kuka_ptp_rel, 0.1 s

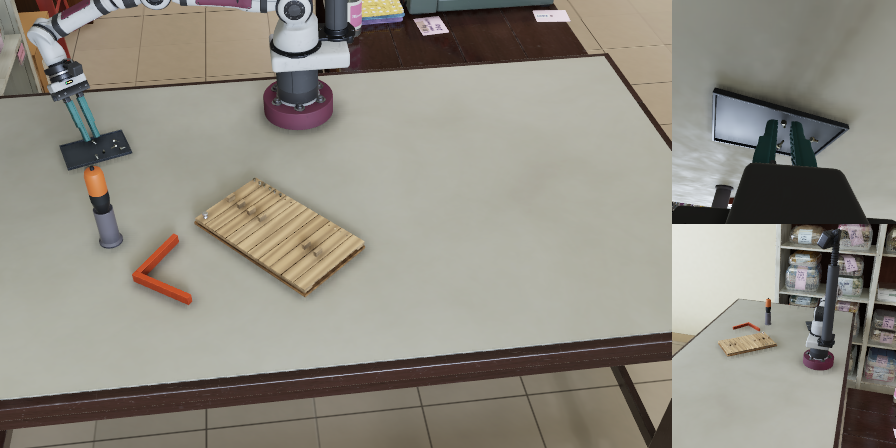R joints 93 77 40 -8 101 15, 70 -494 24, 41 28 -87, -56 83 0, 13. Camera 1654 -99 1130, -73 8 -67, 12 99 -1

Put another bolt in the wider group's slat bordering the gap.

PTP_REL {A1 -0.07, A2 0.12, A3 0.16, A4 0.20, A5 -0.36, A6 0.10}
